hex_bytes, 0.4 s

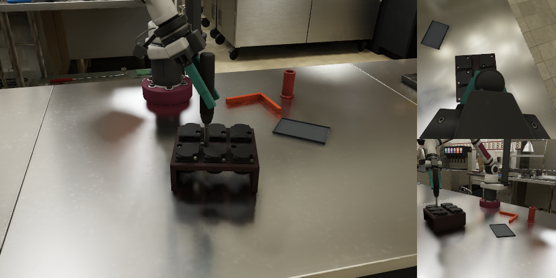R 9 323 713, 49 87 -11, -20 -2 -98, 30. Camera 531, 0 51 86, 100 -1 0

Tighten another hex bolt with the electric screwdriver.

7F77FC7FA800800800FE2
